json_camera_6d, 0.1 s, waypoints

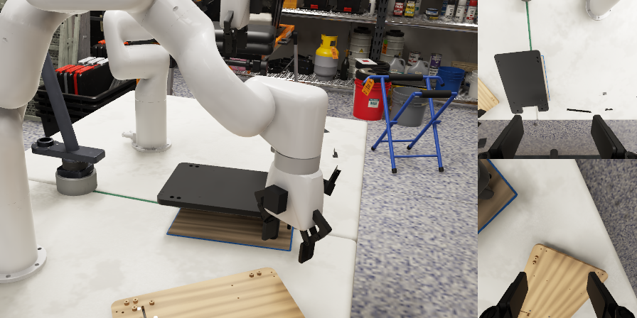R 86 147 887, -6 91 41, 68 34 -65, 80. L -9 -266 1182, -5 91 41, 26 -38 89, 89. Camera 610, 5 -91 -40
{"right": {"position": [0.086, 0.147, 0.887], "rotation": [0.727, -0.237, 0.644, 0.684, 0.335, -0.648], "gripper": 0.080}, "left": {"position": [-0.009, -0.266, 1.182], "rotation": [-0.964, -0.152, 0.216, 0.259, -0.381, 0.888], "gripper": 0.089}}

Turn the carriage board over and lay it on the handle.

{"right": {"position": [0.107, 0.185, 0.881], "rotation": [0.883, -0.149, 0.445, 0.466, 0.381, -0.798], "gripper": 0.080}, "left": {"position": [-0.009, -0.266, 1.181], "rotation": [-0.964, -0.153, 0.216, 0.259, -0.381, 0.888], "gripper": 0.089}}
